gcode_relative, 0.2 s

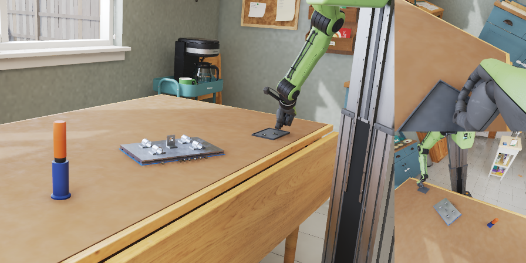R -55 -592 14, 17 -14 -98, -65 -76 0, 0, tips 18 39 106, 19 52 108, 7 45 63, -10 43 56. Base. Camera 661 1141 466, -21 -95 -25, -98 20 5

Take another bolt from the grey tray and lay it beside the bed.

G91 G1 X14.0 Y2.5 Z5.9 A0.1 B-0.3 C0.7 S0.1
